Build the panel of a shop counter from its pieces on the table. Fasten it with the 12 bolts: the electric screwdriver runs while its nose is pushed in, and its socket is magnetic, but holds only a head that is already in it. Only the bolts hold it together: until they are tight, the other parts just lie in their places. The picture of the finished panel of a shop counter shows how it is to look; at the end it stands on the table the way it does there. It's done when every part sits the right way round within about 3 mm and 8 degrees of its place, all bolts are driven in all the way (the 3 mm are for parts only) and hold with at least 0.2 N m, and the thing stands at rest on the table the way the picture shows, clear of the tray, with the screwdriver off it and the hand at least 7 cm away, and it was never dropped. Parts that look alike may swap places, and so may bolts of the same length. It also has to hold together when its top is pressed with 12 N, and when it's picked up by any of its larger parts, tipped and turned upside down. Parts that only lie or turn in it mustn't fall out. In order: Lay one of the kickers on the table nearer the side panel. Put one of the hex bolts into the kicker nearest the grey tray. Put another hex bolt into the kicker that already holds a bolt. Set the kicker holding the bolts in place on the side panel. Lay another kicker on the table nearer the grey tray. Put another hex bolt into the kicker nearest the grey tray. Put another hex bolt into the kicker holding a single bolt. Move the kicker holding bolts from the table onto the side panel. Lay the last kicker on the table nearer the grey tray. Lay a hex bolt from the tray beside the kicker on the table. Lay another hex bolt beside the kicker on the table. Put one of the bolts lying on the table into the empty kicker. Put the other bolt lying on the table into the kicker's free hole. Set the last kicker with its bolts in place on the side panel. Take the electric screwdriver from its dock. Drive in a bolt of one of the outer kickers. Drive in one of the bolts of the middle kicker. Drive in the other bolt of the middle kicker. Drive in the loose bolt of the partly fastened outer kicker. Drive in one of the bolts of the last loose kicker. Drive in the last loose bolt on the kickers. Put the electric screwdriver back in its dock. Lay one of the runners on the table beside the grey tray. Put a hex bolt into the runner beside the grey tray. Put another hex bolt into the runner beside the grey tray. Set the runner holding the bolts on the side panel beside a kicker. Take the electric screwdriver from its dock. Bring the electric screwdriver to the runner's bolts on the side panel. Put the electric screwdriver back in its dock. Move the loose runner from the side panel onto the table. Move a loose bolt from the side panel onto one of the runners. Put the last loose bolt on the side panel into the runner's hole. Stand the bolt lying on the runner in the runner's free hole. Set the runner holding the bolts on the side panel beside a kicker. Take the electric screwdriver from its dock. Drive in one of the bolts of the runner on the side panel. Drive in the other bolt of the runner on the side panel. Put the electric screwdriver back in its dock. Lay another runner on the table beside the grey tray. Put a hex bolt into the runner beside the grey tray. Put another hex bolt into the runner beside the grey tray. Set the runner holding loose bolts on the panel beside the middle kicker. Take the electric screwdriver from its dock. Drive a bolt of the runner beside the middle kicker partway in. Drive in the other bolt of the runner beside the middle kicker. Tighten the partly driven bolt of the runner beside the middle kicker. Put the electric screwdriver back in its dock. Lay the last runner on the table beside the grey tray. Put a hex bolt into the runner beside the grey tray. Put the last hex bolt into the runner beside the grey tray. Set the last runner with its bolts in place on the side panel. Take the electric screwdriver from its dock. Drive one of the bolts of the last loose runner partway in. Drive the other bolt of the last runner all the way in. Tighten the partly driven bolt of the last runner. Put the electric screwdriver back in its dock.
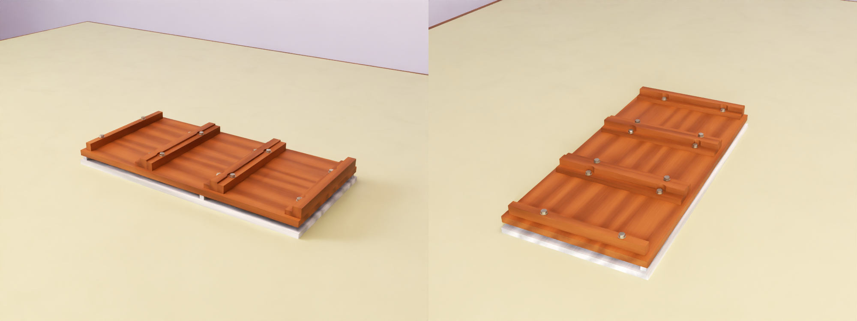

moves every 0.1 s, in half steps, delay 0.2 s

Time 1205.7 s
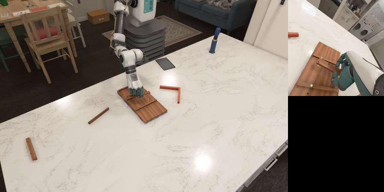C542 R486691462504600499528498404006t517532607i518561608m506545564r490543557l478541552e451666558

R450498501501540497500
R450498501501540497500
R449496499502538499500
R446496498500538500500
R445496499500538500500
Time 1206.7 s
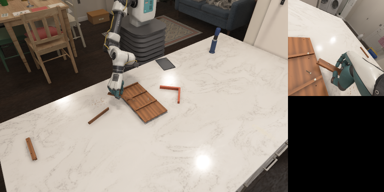C542 R460691461505600497466499406006t517532607i518561608m506545564r490543557l478541552e440665560

R440500504498538501500
R440502504499538503500
R442502503501538502500
R444500502498538501500
R444502504498538501500
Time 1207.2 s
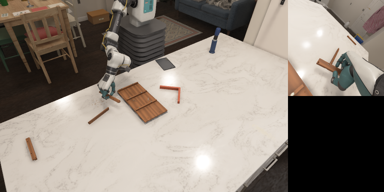C542 R445693460503600495437498423006t517532607i518561608m506545564r490543557l478541552e438663559

R447502505499536503500
R453502504501534502500
R464502503499526503500
R476502505498518501500
R485500505500510500500
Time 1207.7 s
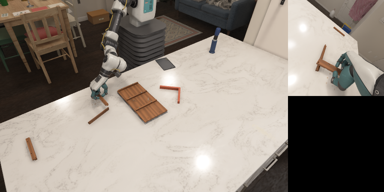C542 R432694460500600494416497445006t517532607i518560608m506545564r490543557l478541552e438661557

R494496505500506500500
hold
hold
hold
hold
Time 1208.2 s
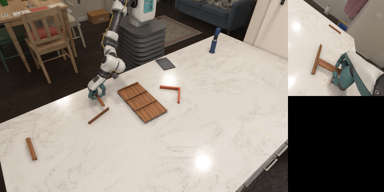C542 R431694461500600494414497448006t517532607i518560608m506545564r490543557l478541552e438661557

Rt501503498
hold
hold
Rt500503498 B497497500
B490491501
B482484502
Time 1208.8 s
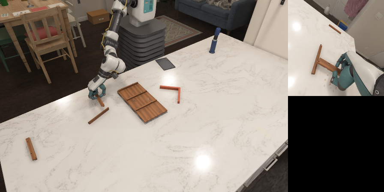C542 R431694461500600494414497448006t518532607i518560608m506545564r490543557l478541552e437661557

B475478502
B471475502
R499496503 B469474503
B472476503
B476479502
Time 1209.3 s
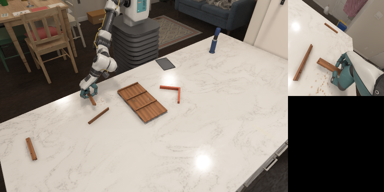C542 R413695464500600494415497448006t518532607i518560608m506545564r490543557l478541552e421661560

B483485501
B491492501
hold
hold
hold
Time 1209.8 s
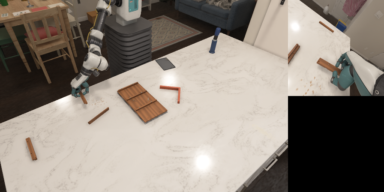C542 R406694466500600494415497447006t518532607i518560608m506545564r490543557l478541552e412661562

Rt499503498
hold
hold
hold
Ri501495498
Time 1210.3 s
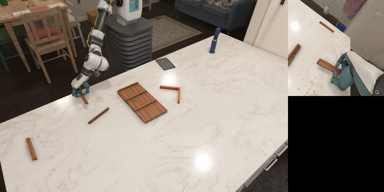C542 R406695465500600494415497447006t517532607i518561608m506545564r490543557l478541552e412661561

hold
hold
hold
hold
hold
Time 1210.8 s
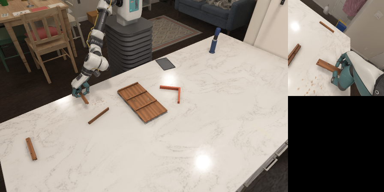C542 R407695465500600494415497447006t517532607i519561609m506545564r490543557l478541552e413661561

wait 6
R500502504
R498508505
R496522506
R494530507
R495536509
R495536509
R497530508
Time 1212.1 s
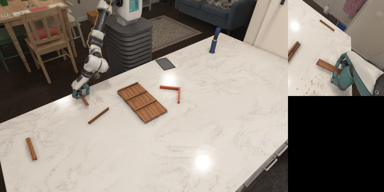C542 R406700466500600494415497447006t517532607i519561609m506545564r490543557l478541552e412663563

R498522505
R499512503
R500506500i500495497
R500502500t501502498
R500502500
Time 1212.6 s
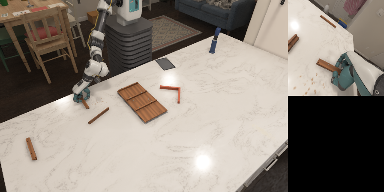C542 R405707467500600494415497447006t517532607i519561609m506545564r490543557l478541552e413664564

hold
hold
hold
hold
hold
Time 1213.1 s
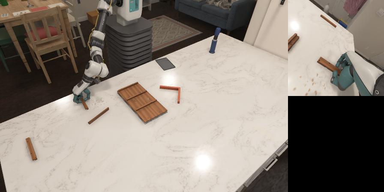C542 R405708466500600494415497447006t518532606i518561608m506545564r490543557l478541552e414664564

hold
hold
hold
Rt499502499
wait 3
Ri501496498
Rt500501500i500499500
Rt500499500i500501500
Rt500496501i500504500
hold
Rt500498500
Rt499497499i499504499m500499504r500498503l500499503
Rm500500506r500498504l500499504
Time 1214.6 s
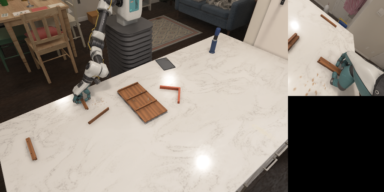C542 R405708466500600494415497447011t518528607i518565608m506545564r490542558l478541552e414664564

Rm500500506r500499503l500499503
Rm500500505r500500502
R501494502m500499504r500500502l500500502
R501490502
R502484504r500500502
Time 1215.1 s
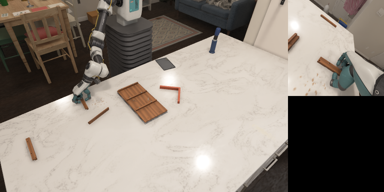C542 R405708466500600494415497447015t517526606i517568607m506544573r490541562l478540556e414664564

R502476508m500500501r500500502l501500502
R500472515t500501500r500500503l501499502
R499470531503500501500t500503499i500497499m500500499r500500501l501499501
R501472550504498500500t501506498i501494498m500500497r500500498l500500498
R504478575504498500500t501508497i501492497r500500497l501500497
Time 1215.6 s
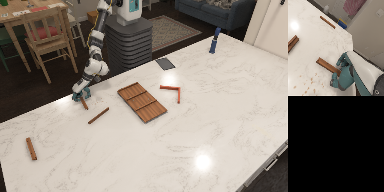C542 R405703469500600494415497447014t517527606i517567607m506543574r490541565l479539559e410664565

R502486590506498499500t500499501i500501501m500500502r500500502l500500501
R500488590506498499500i499504502m500500502r500500502l500500502
R501488577506498499500m500500502r500500502l500500502
R504490556506498499500r500500501l500500501
R505494535
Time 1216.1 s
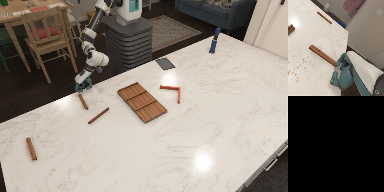C542 R405700488500600498416499446011t517528606i517566607m506543574r490540565l479539559e390661576

R504496518
R502496508
hold
hold
hold
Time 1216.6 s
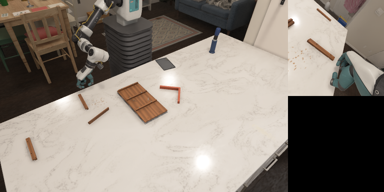C542 R406700492500600500416500445012t517528606i517566608m506543574r490540566l479539560e386659577

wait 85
Rt500497500i500502500
R501498493t498489501i499510500
R502502481t498490501
R501504460500502500500t499493500
R498506439502504499500
R499510423502506499500
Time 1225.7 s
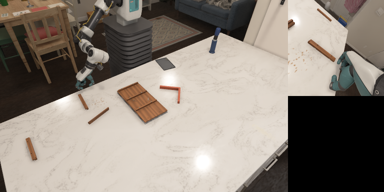C542 R406700489500600500416500446027t516518607i516576608m506543574r490540566l479539560e391662576

R504516419
R507518430500504500500
R506518446
R504518470
R503520488
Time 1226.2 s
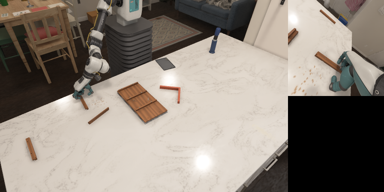C542 R407705471502600502414503449028t516517607i516576608m506543574r490540566l479539560e413663563

R501516497
R500510500
R501502502
R505496506
R509494509
